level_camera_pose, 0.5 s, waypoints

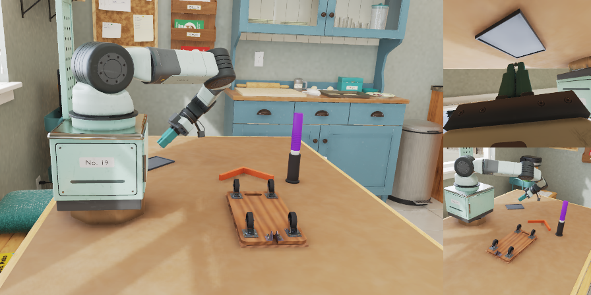R -204 377 1431, -65 67 -35, 52 6 -85, 6. Camera 453, 1 26 97, 100 -4 0
R449594608435567465552506415006

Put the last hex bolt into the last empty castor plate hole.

R488583577453588499549525416000
